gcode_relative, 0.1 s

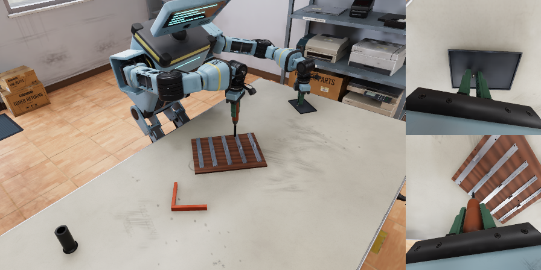R 474 -11 146, 0 0 -100, 25 -97 0, 31. L 566 464 19, 0 0 -100, 70 -71 0, 13. Base. Camera 1162 -928 851, -57 58 -59, 74 67 -5

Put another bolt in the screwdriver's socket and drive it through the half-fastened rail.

T1 G91 G1 X-0.1 Y-0.6 Z0.2 A0.0 B0.0 C0.0 S0.0
T2 G91 G1 X-0.3 Y-0.4 Z-2.0
